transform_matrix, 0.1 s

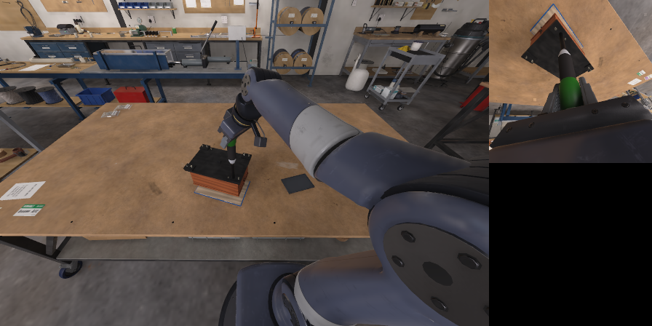R 443 204 371, 31 38 -87, -77 64 0, 35. Base. Head 0 45. Camera 21 154 698, 70 0 -71, 0 -100 0
matrix: -0.555 -0.771 0.314 0.443 -0.668 0.637 0.385 0.204 -0.497 0.004 -0.868 0.371; gripper: 0.035
base: 0.000 0.000 0.000
head: -0.001 0.792

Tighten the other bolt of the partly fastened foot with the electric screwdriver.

matrix: -0.557 -0.770 0.311 0.443 -0.669 0.638 0.381 0.205 -0.492 0.004 -0.871 0.373; gripper: 0.000
